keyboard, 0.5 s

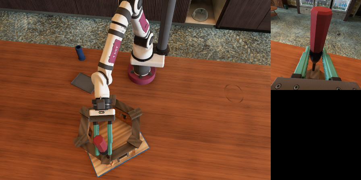R -103 635 158, 5 42 -90, -100 1 -5, 30. Camera 936, 0 85 53, 100 0 0

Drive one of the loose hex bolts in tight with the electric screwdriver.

> f1 x29
